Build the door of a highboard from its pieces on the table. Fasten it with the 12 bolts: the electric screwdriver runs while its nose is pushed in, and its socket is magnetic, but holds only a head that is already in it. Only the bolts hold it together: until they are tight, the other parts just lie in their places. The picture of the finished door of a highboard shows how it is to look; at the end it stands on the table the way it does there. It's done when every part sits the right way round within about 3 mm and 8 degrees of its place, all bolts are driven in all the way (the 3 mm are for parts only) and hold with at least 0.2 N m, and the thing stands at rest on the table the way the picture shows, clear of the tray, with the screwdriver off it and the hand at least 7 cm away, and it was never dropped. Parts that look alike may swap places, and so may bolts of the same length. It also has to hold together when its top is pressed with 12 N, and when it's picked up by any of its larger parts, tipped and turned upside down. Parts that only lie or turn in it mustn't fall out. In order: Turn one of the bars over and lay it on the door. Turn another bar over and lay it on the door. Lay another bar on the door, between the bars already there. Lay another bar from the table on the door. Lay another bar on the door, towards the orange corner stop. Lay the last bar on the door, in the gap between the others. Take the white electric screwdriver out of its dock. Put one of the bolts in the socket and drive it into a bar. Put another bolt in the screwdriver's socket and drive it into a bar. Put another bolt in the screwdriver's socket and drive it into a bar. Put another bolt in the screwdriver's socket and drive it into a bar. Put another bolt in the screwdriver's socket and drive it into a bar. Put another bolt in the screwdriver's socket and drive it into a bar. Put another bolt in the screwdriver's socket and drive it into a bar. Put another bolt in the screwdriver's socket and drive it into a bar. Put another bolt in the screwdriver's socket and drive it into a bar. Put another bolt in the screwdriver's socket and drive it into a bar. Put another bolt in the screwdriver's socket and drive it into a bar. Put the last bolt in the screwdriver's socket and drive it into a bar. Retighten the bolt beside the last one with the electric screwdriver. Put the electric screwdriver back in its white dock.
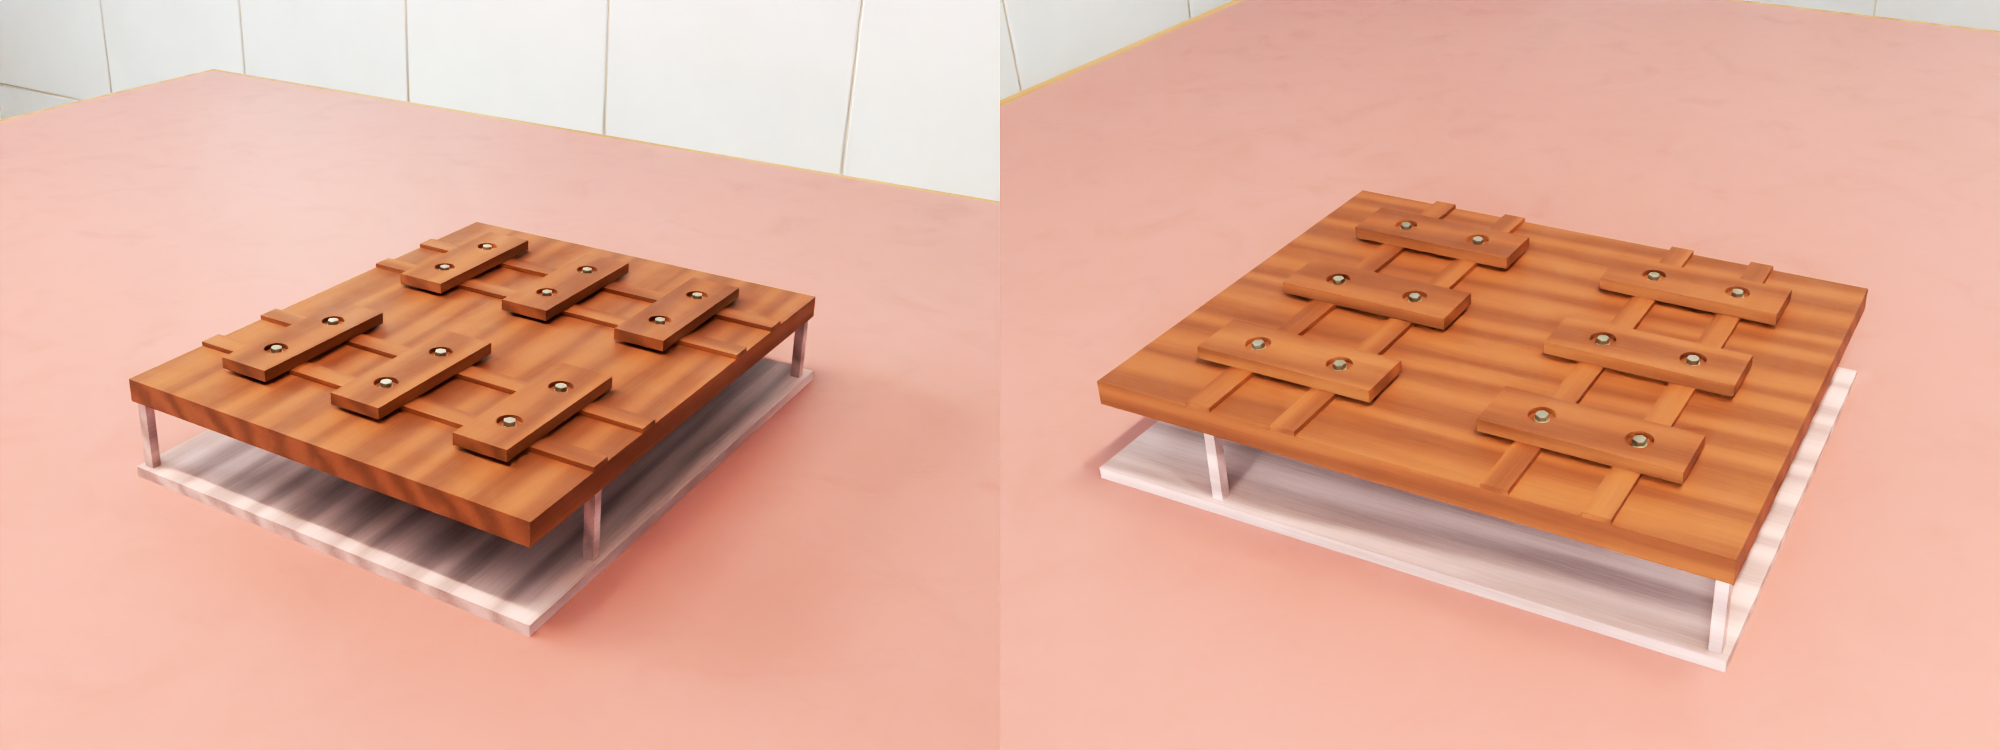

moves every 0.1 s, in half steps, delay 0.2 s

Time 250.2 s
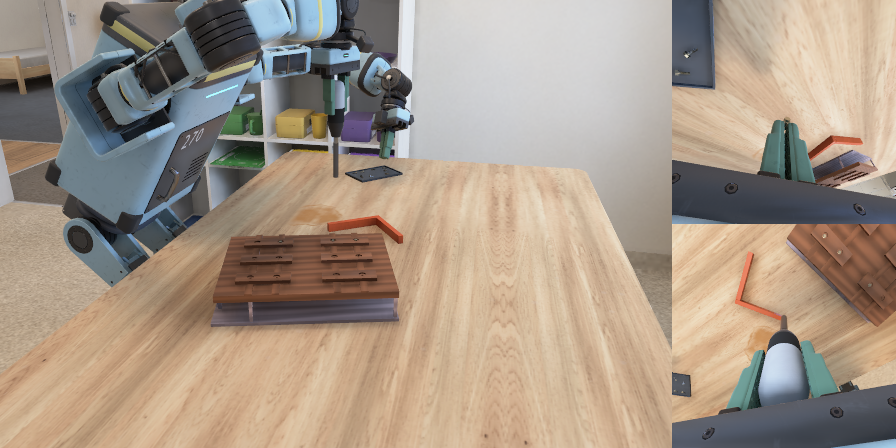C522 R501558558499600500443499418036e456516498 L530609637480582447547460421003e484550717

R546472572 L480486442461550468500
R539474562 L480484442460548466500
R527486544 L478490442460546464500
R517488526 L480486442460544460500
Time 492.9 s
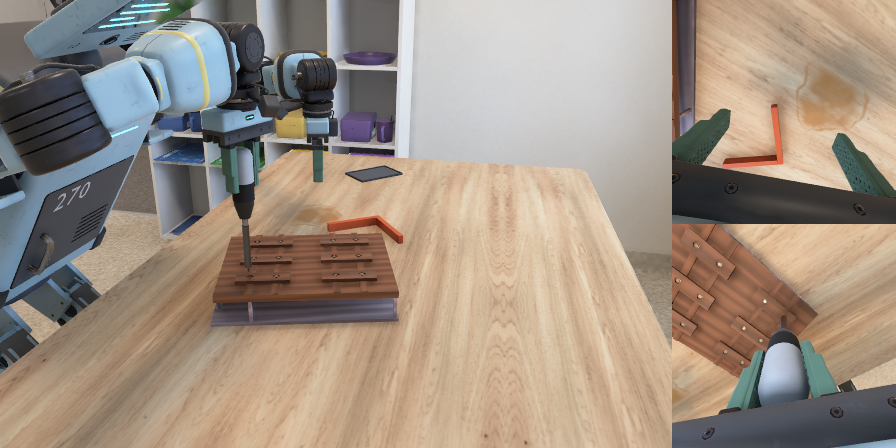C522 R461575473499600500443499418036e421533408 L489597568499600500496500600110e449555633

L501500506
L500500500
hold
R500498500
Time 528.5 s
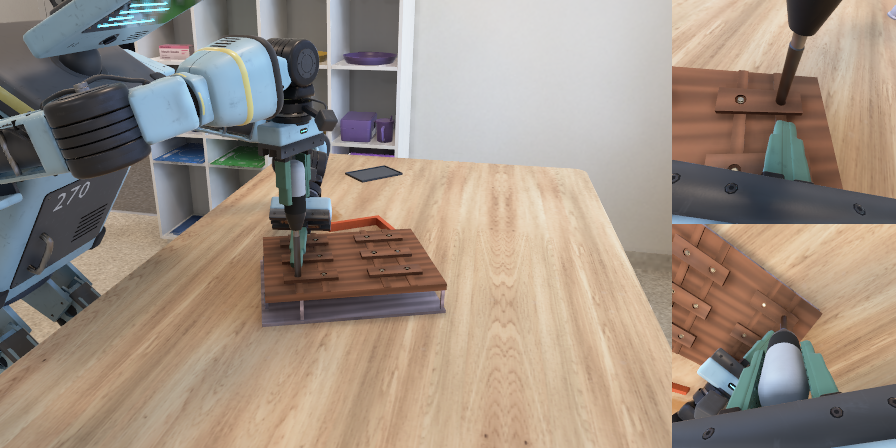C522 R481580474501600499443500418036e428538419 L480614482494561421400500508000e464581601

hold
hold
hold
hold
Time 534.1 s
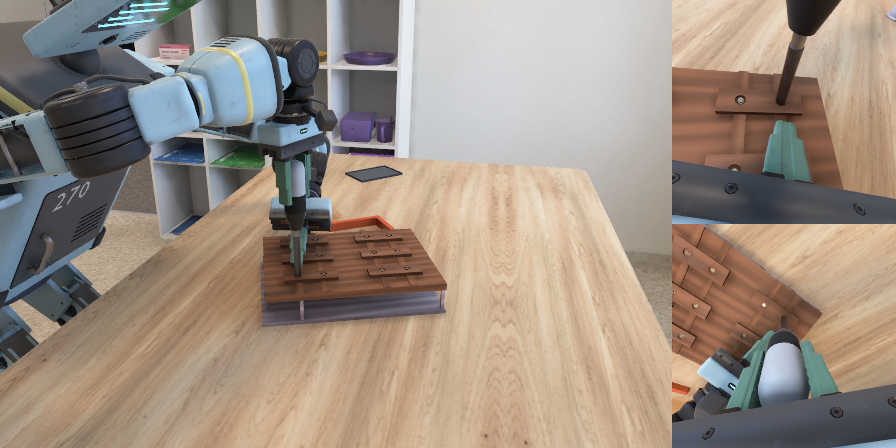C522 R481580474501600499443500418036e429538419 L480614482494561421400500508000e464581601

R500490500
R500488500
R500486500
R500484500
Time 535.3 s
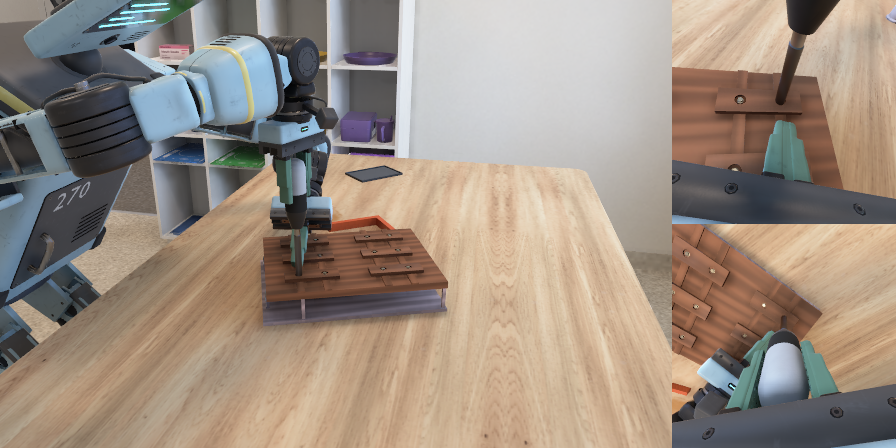C522 R481579474501600499443500418036e428537419 L480614482494560420400501508000e464581601

L500500498
R500496500500500502500
hold
hold
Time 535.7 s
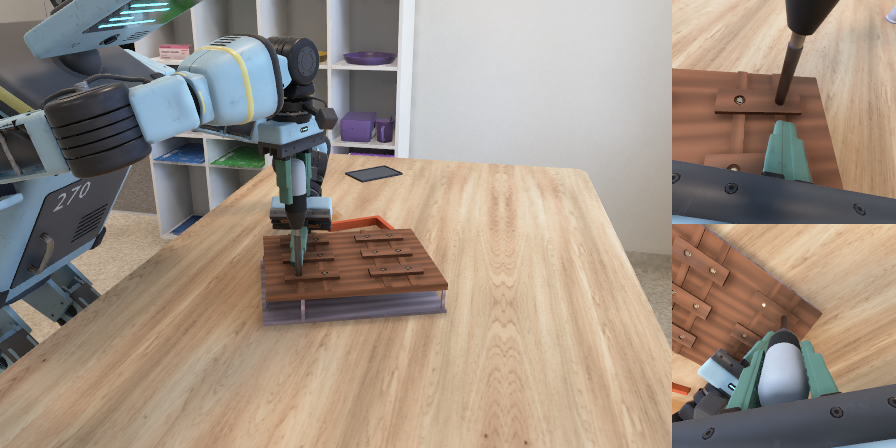C522 R481580473501600499443500418036e429538419 L480614482494560420400500508000e464581601

hold
hold
hold
hold
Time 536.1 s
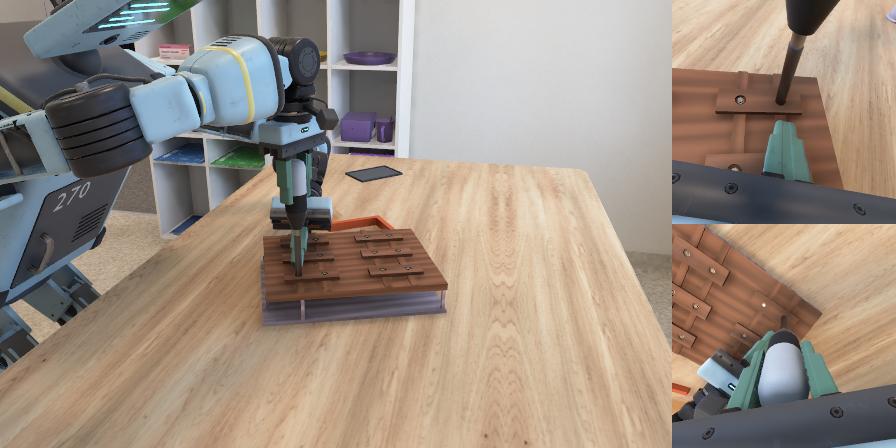C522 R481580473501600499443500418036e429538419 L480614482494560420400500508000e464581601

hold
hold
hold
hold
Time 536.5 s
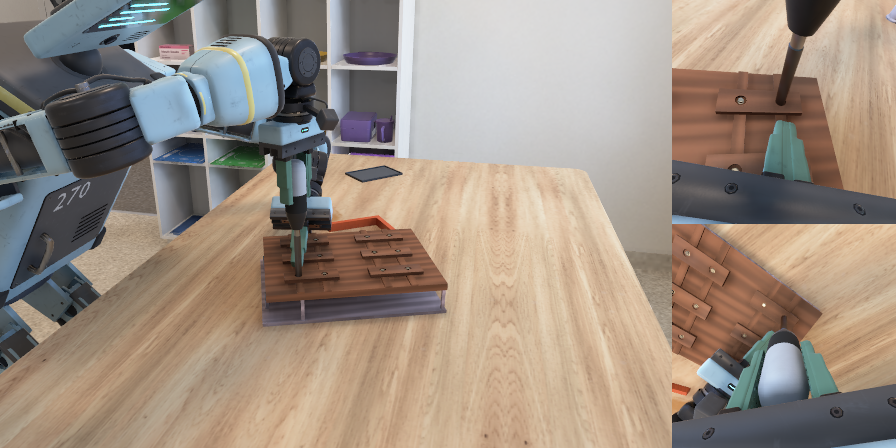C522 R481580473501600499443499418036e429538419 L480614482494560420400501508000e464581601

hold
hold
hold
hold
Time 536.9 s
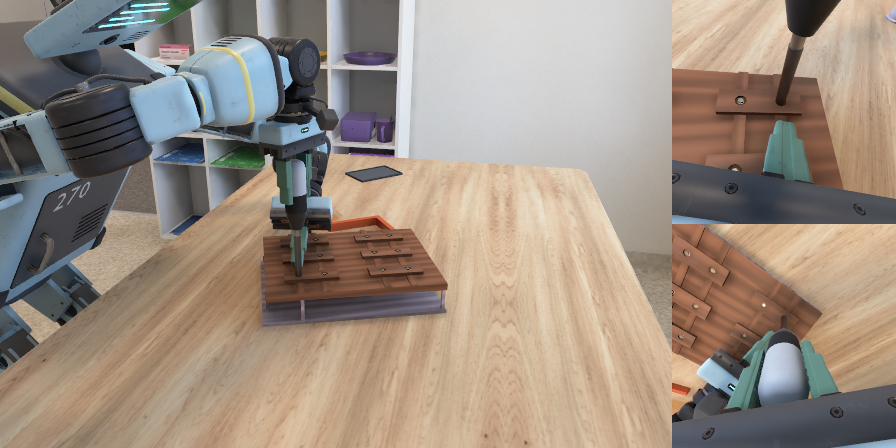C522 R481580473501600499443499418036e429538419 L480614482494560420400501508000e464581601

hold
hold
hold
hold
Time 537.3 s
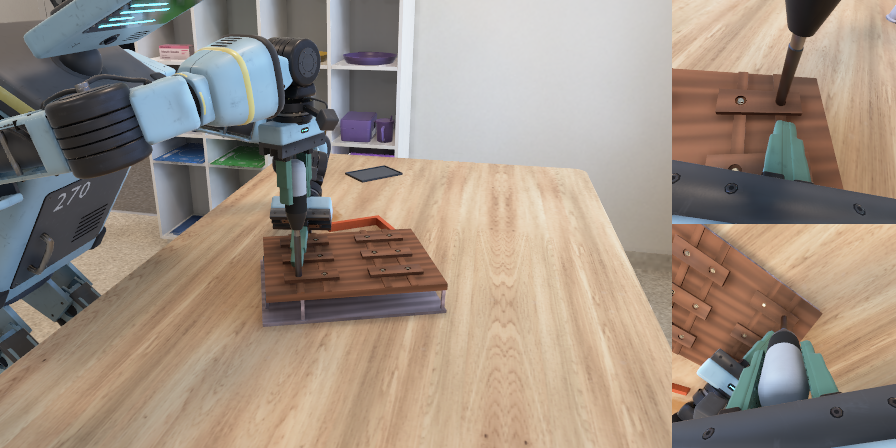C522 R481580473501600499443499418036e429538419 L480614482494560420400501508000e464581601

hold
hold
hold
hold
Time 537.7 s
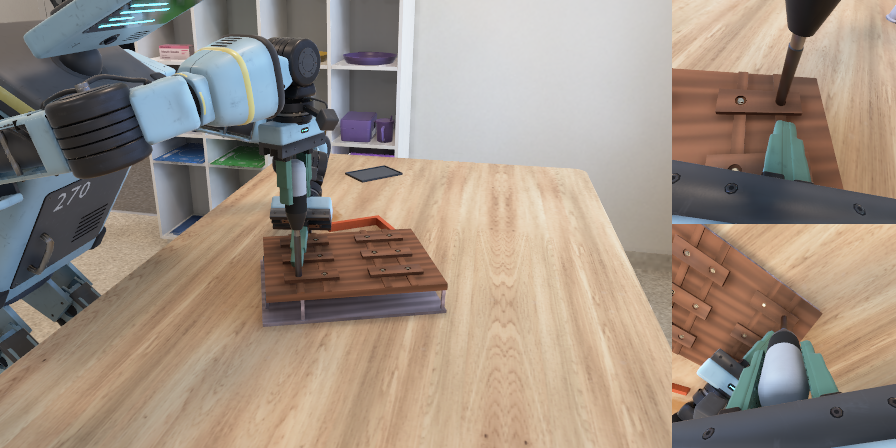C522 R481580473501600499443499418036e429538419 L480614482494560420400501508000e464581601

hold
hold
hold
hold
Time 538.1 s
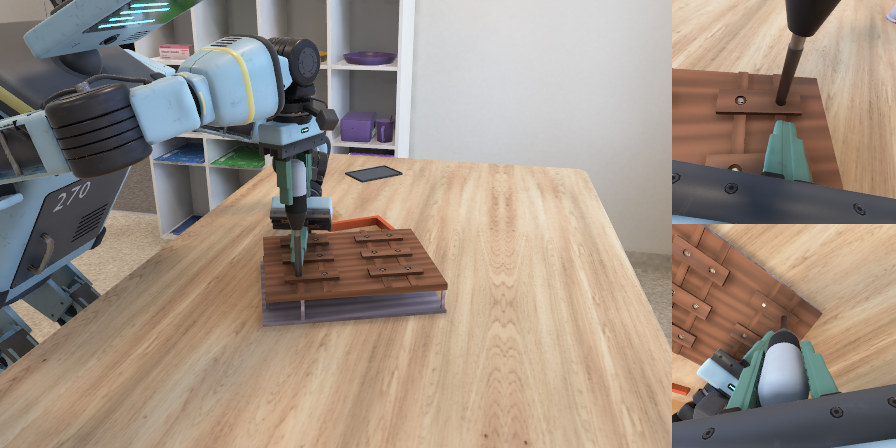C522 R481580473501600499443499418036e429538419 L480614482494560420400501508000e464581601

hold
hold
hold
hold
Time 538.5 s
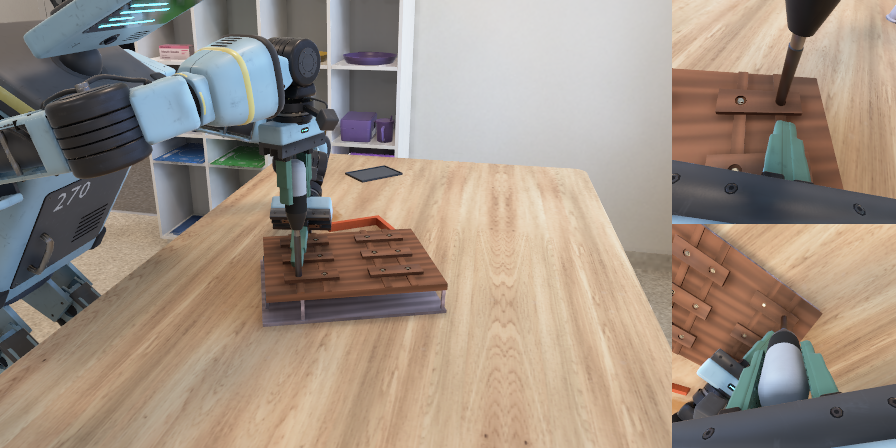C522 R481580473501600499443499418036e429538419 L480614482494560420400501508000e464581601

hold
hold
hold
hold
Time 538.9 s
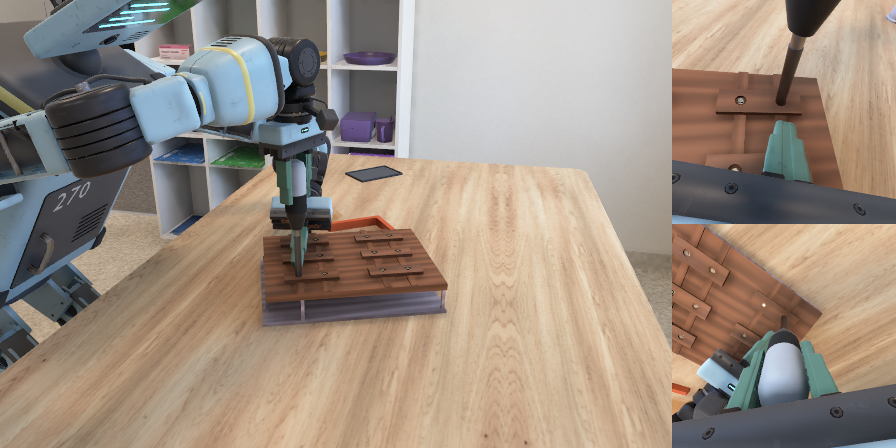C522 R481580473501600499443499418036e429538419 L480614482494560420400501508000e464581601

hold
hold
hold
hold
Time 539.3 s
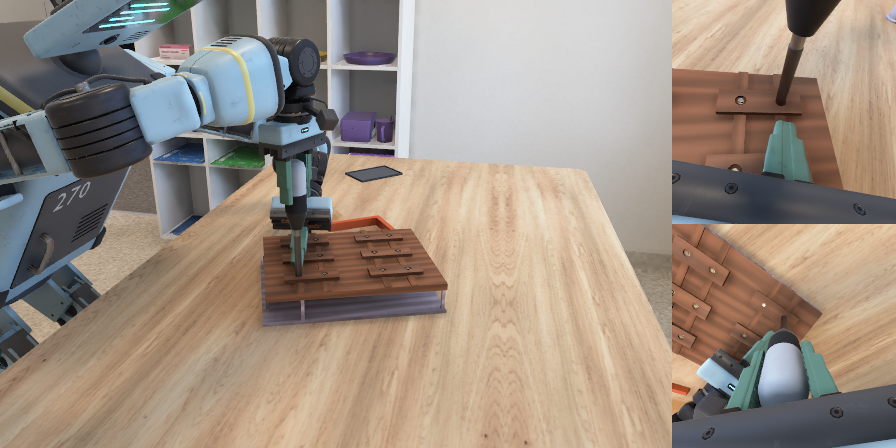C522 R481580473501600499443499418036e429538419 L480614482494560420400501508000e464581601

hold
hold
hold
hold
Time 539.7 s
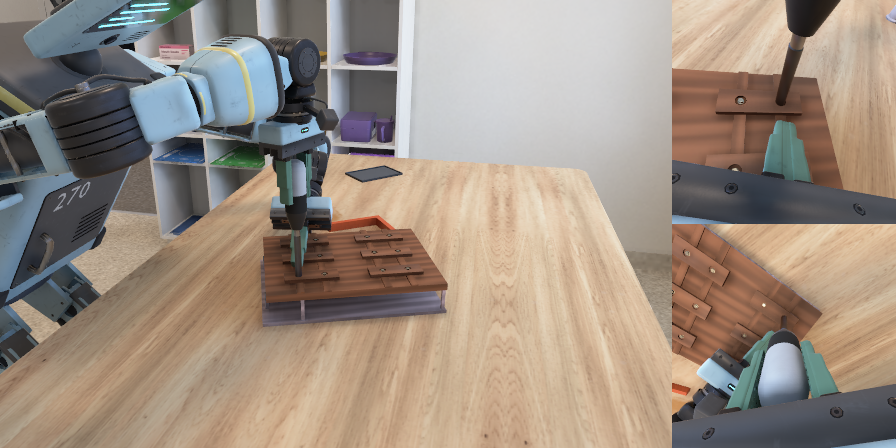C522 R481580473501600499443499418036e429538419 L480614482494560420400501508000e464581601

hold
hold
hold
hold
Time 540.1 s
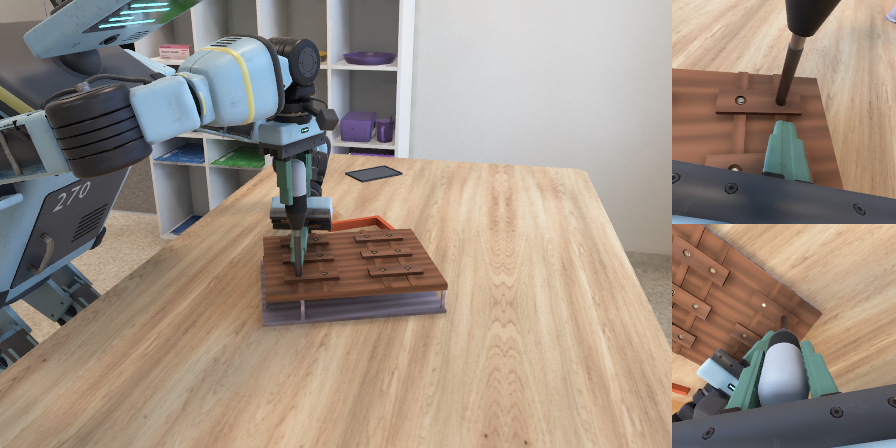C522 R481580473501600499443499418036e429538419 L480614482494560420400501508000e464581601

hold
hold
R498496500
R498498500 L500502500
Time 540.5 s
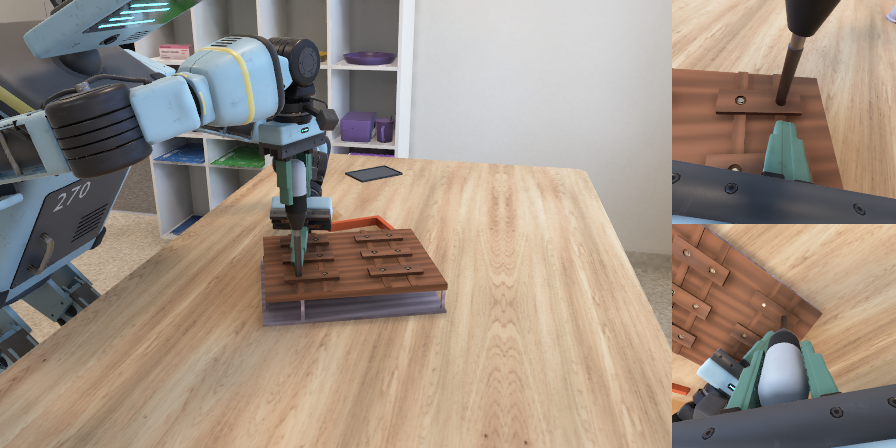C522 R481580473501600499443499418036e429538419 L480614482494560420400501508000e464581601

L500506500
R498498502 L498508500
L498510500
L498514500
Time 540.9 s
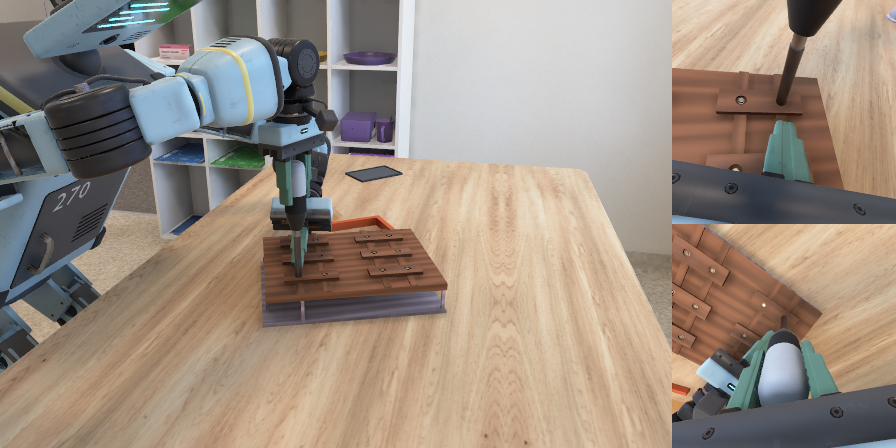C522 R481580473501600499443500418036e428538419 L480614482494560420400501508000e464581601

R500496500 L500520502
R500494500 L500524502
R500492500 L498528504
L498532504
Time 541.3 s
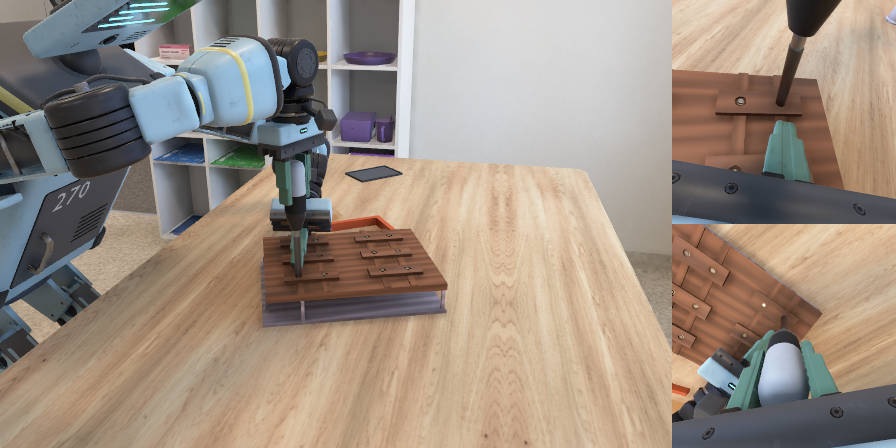C522 R481580474501600499443500418036e429538419 L480614482494559419400501508000e463582601

R502490500
L496534504
hold
hold
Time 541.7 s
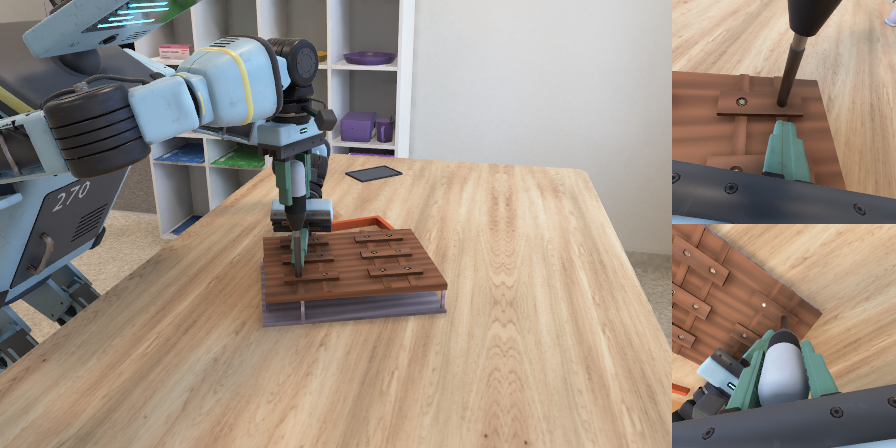C522 R481580474501600499443500418036e429538419 L480614482494558418400502508000e463583601

hold
hold
hold
hold
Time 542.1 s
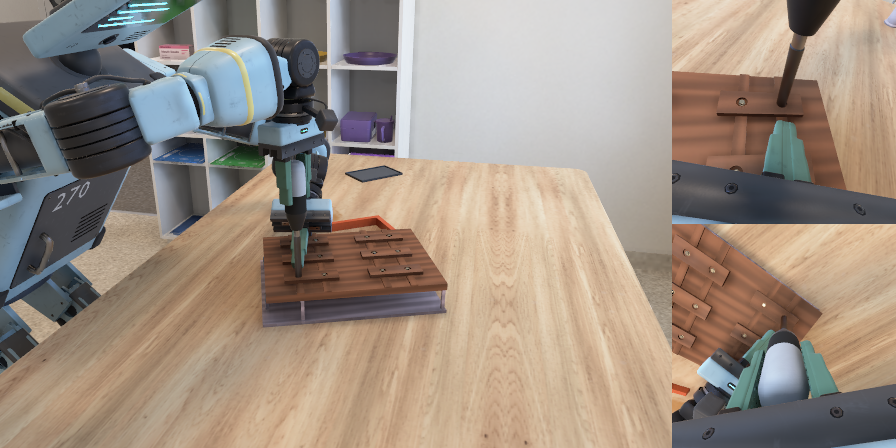C522 R481580474501600499443500418036e429538419 L480614482495557418400502508000e463583601

hold
R500490502502494502500
R500488502500488502500
R500488502500484502500
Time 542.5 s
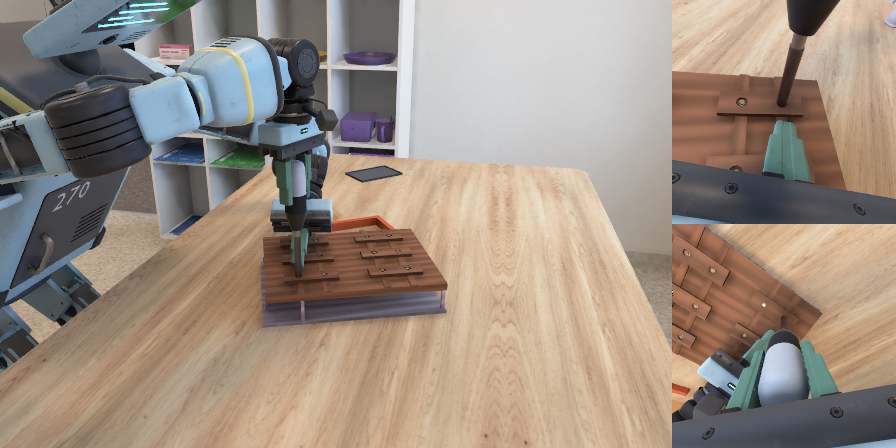C522 R481580474501600499444499417036e429538419 L480614482495557418400502508000e463583601

R500486500502482502500
R500486500502482502500
R500484500502482502500
R500484502500482502500
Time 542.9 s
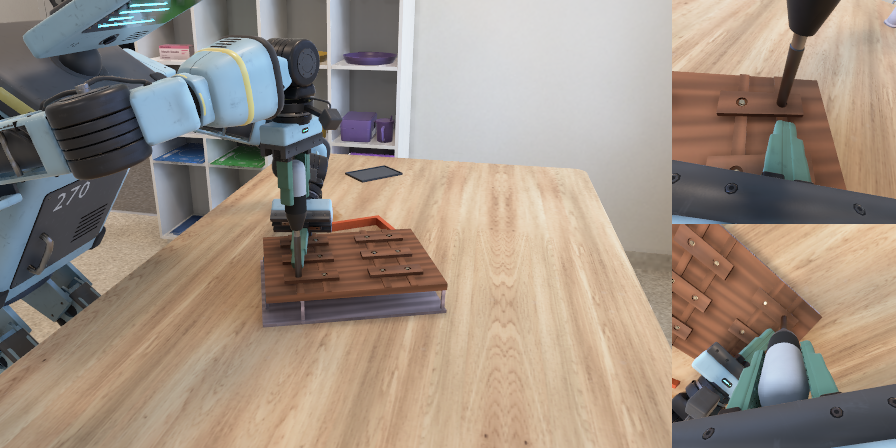C522 R481580473501600499455499411036e429539419 L480614482494557418400502508000e463583601

R500484502500484502500
R500484502502484500500
R500484500502486500500
hold
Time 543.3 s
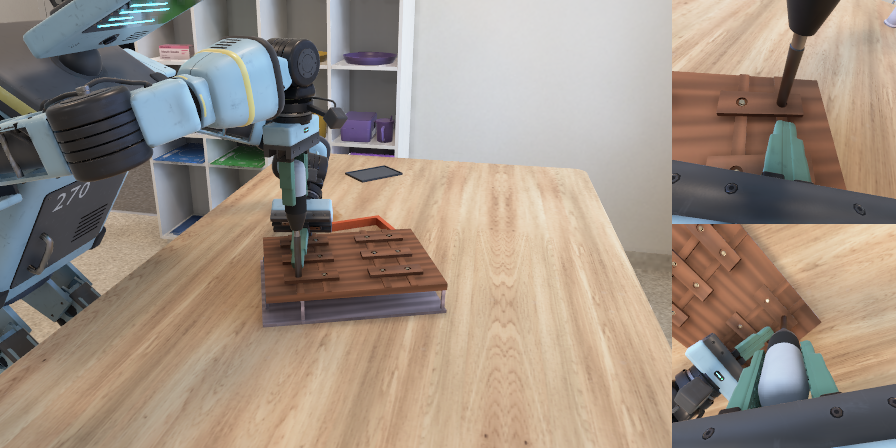C522 R481580474501600499467499406036e429539419 L480614482494557418400502508000e463583601

hold
hold
hold
hold
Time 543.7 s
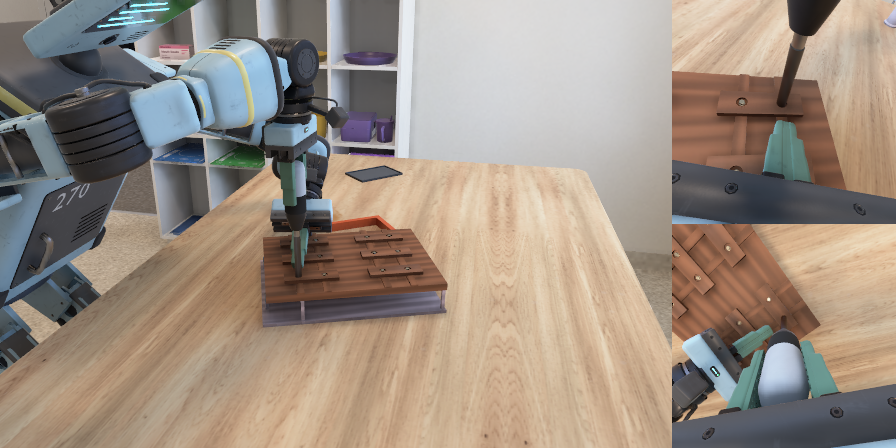C522 R481580473501600499471499404036e429539419 L480614482494557418400502508000e463583601

hold
hold
hold
hold
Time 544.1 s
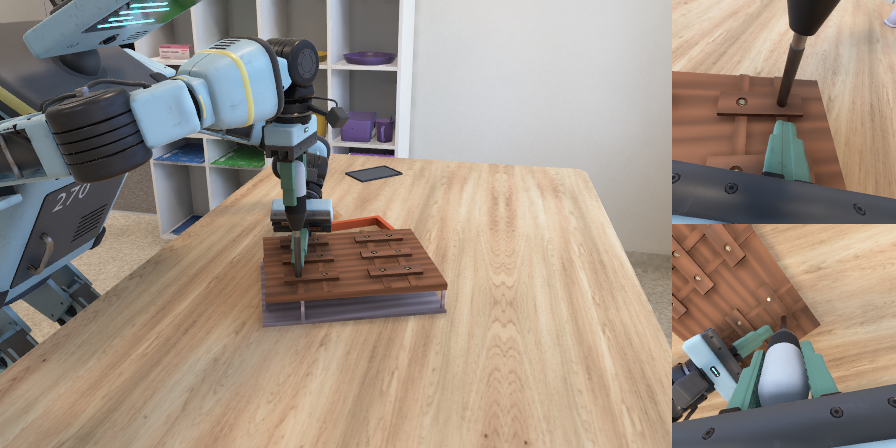C522 R481580473501600499471499404036e429539419 L480614482494557418400502508000e463583601

hold
hold
hold
hold
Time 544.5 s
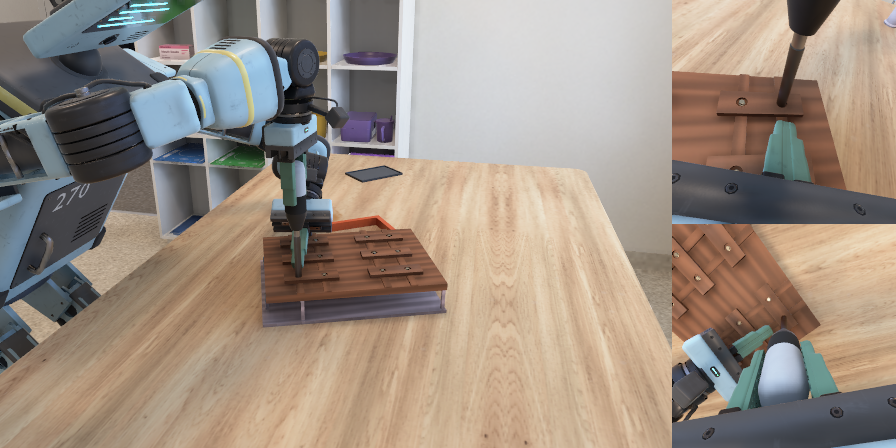C522 R481580473501600499471499404036e429539419 L480614482494557418400502508000e463583601

hold
hold
hold
hold
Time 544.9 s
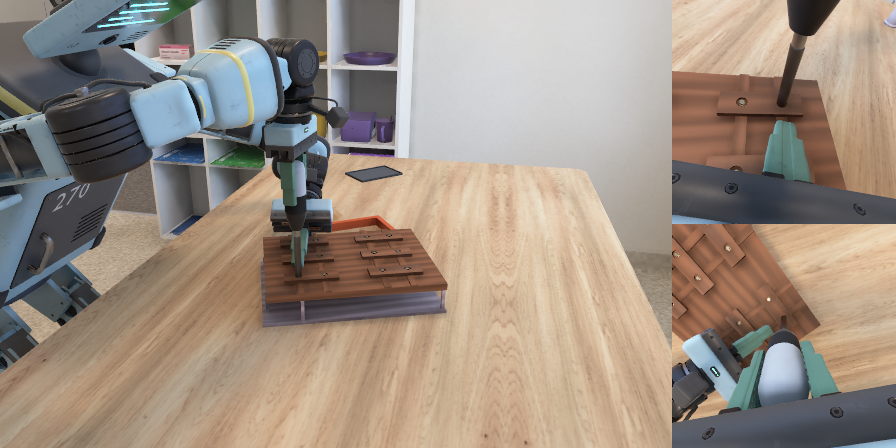C522 R481580473501600499471499404036e429539419 L480614482494557418400502508000e463583601

hold
hold
hold
hold
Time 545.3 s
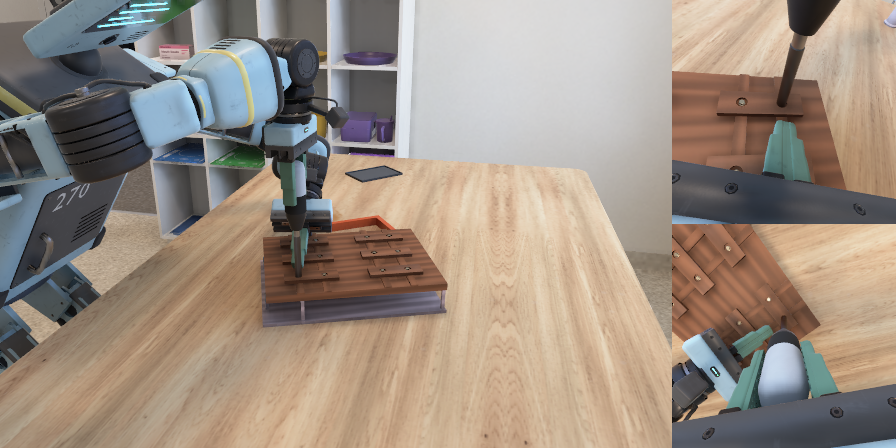C522 R481580473501600499471499404036e429539419 L480614482494557418400502508000e463583601

hold
hold
hold
hold
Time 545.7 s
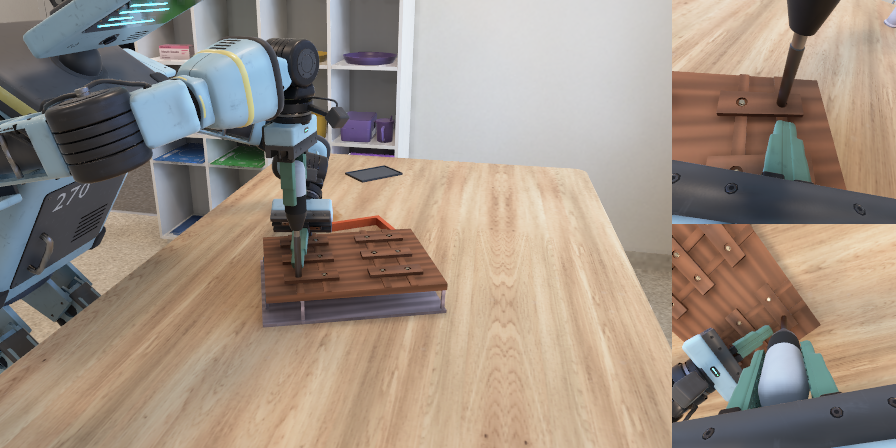C522 R481580473501600499471499404036e429539419 L480614482494557418400502508000e463583601

hold
hold
hold
hold
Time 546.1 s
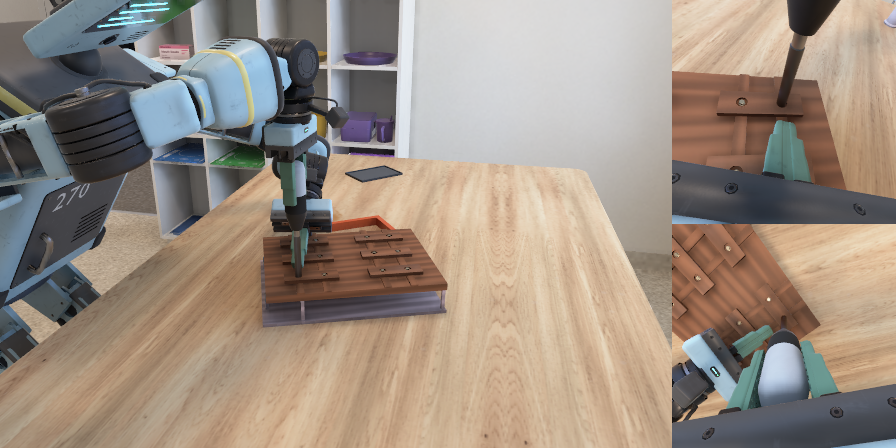C522 R481580473501600499471499404036e429539419 L480614482494557418400502508000e463583601

hold
hold
hold
hold
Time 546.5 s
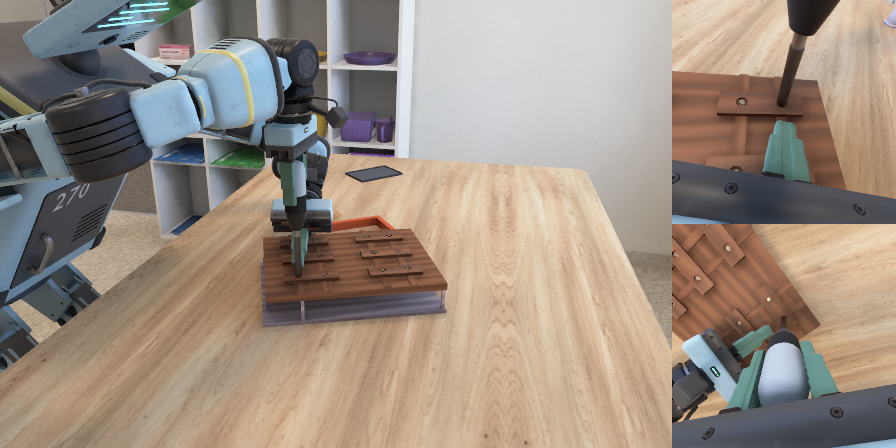C522 R481580473501600499471499404036e429539419 L480614482494557418400502508000e463583601

hold
hold
hold
hold
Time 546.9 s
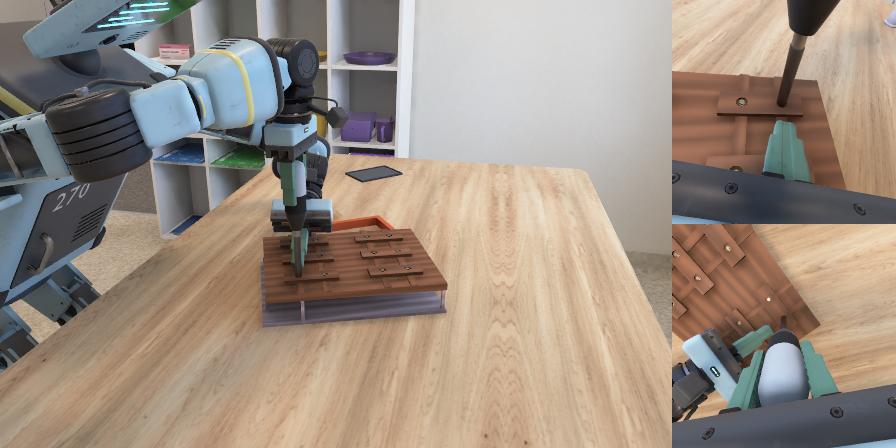C522 R481580473501600499471499404036e429539419 L480614482494557418400502508000e463583601

hold
hold
hold
hold
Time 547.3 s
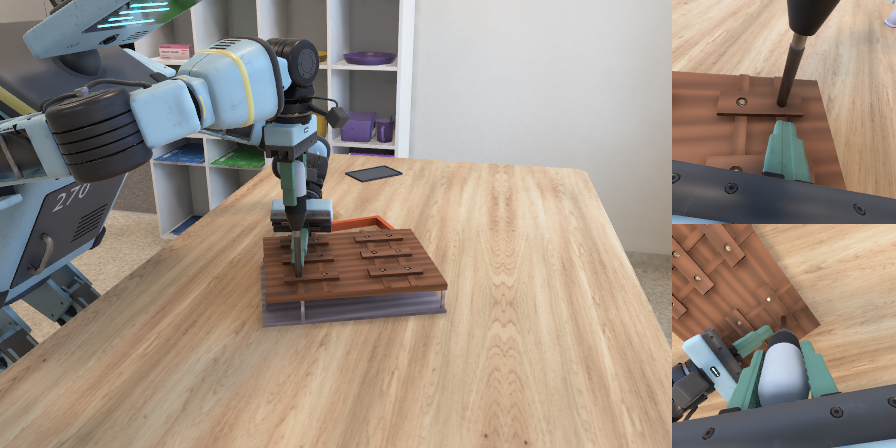C522 R481580473501600499471499404036e429539419 L480614482494557418400502508000e463583601

hold
hold
hold
hold
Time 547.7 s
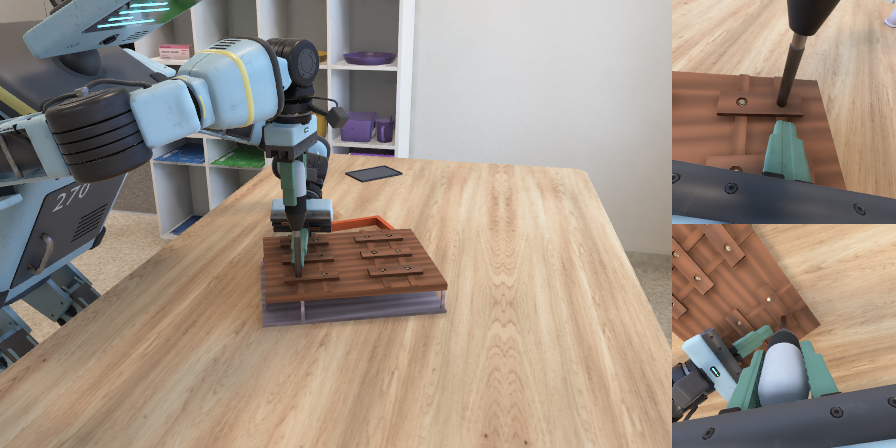C522 R481580473501600499471499404036e429539419 L480614482494557418400502508000e463583601

hold
hold
hold
hold
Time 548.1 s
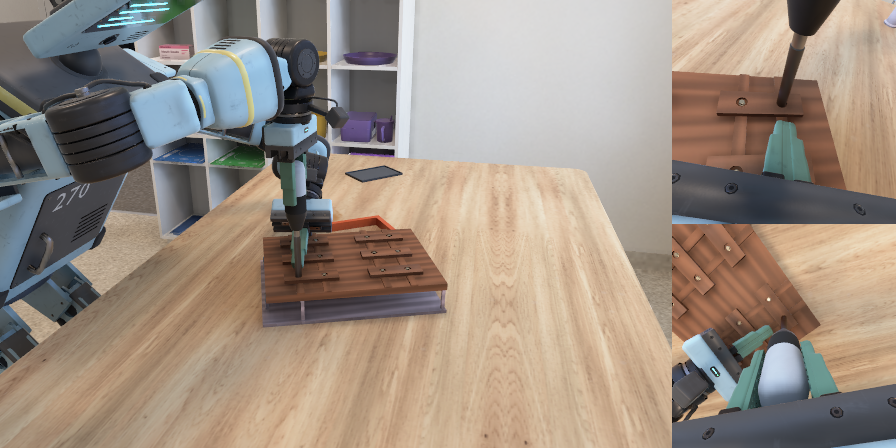C522 R481580473501600499471499404036e429539419 L480614482494557418400502508000e463583601

hold
hold
hold
hold
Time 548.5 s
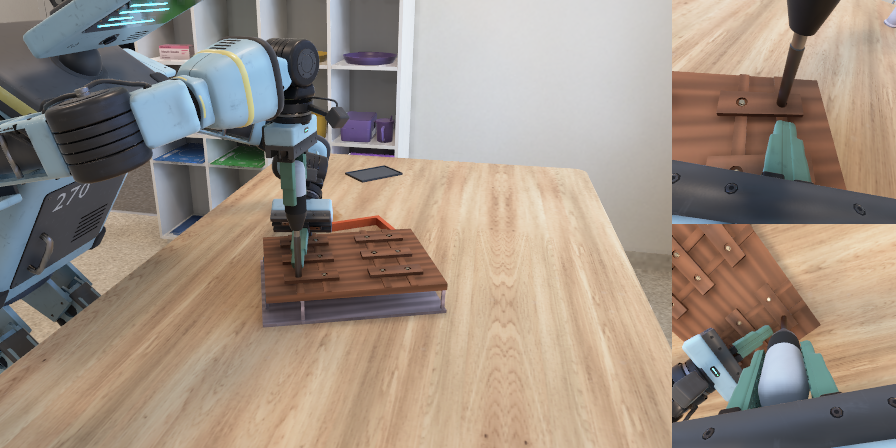C522 R481580473501600499471499404036e429539419 L480614482494557418400502508000e463583601

L496538504
R500484502 L496542504
R500482502 L496546504
R500480502 L496550504
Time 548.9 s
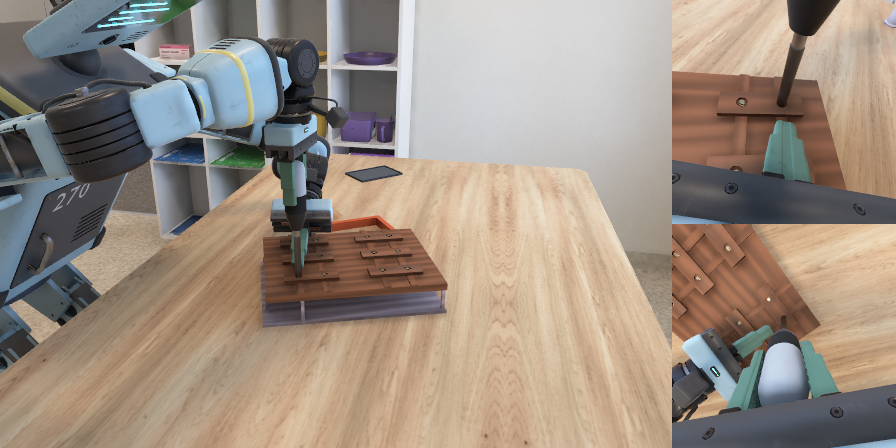C522 R481580473501600499471499404036e429539419 L480614482495557418400502508000e463583602

R500478502 L496552504
R502476502 L496554504
hold
R500474502502498502500 L497554506
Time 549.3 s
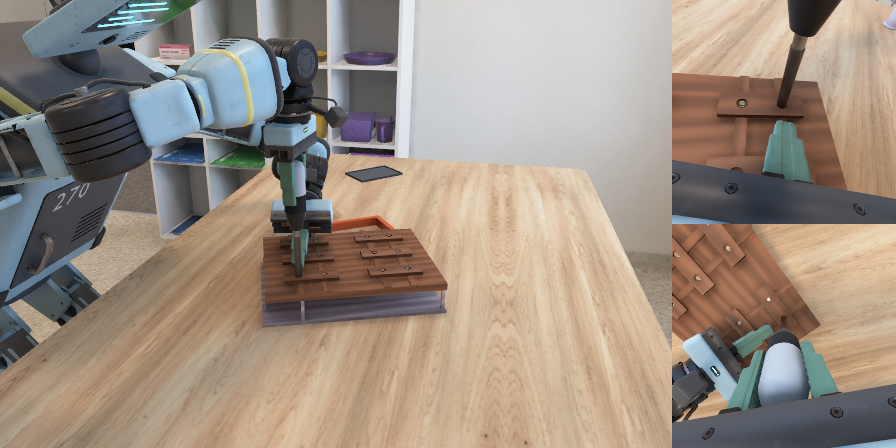C522 R481580474502600499471499404036e429539419 L481614481495556417400502508000e463584602

hold
hold
hold
hold
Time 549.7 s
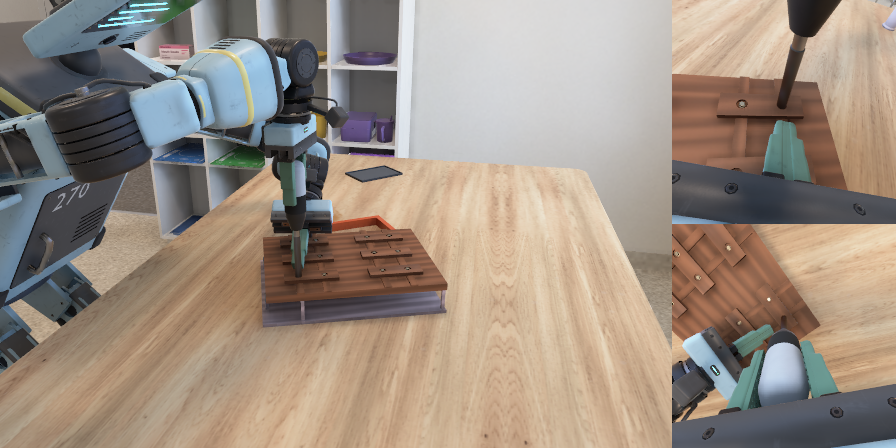C522 R481580474501600499472499404036e429539419 L481614481494556417400502508000e463584602

hold
hold
hold
hold
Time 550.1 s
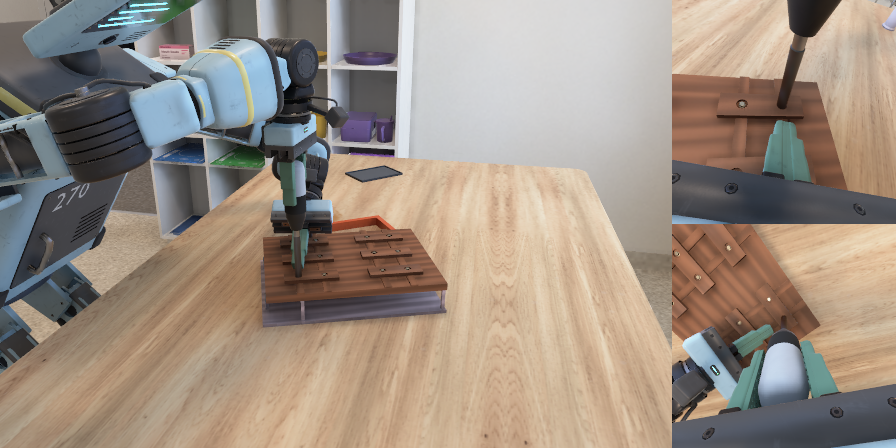C522 R481580473501600499472499404036e429539419 L481614481494555417400502508000e463584602

R502474502
R504474502500500504500
R506474501501500506500
R508474501501500506500
